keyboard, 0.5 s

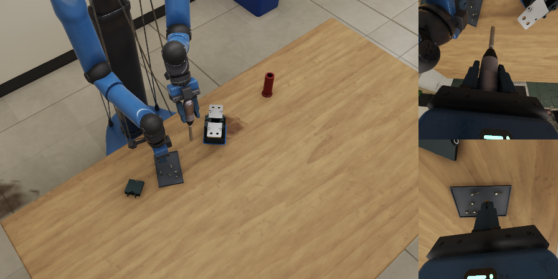R -184 1302 846, 6 100 4, -37 -2 93, 3. L -71 1078 871, 20 88 -43, 91 0 41, 39. Base. Camera 1359, -1 81 58, 100 1 0

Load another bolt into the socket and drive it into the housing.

R> d16 r7 w4 i13 e30 l10 x3 L> f8 x38
